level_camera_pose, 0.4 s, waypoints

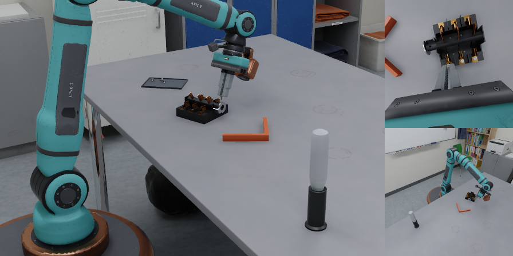R 74 703 1903, -25 92 -29, -76 -1 65, 7. Base. Camera 764, -1 40 92, 100 3 0
R519676726475592471424499565007 B500500500

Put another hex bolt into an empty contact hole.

R518677725475592471424499565004
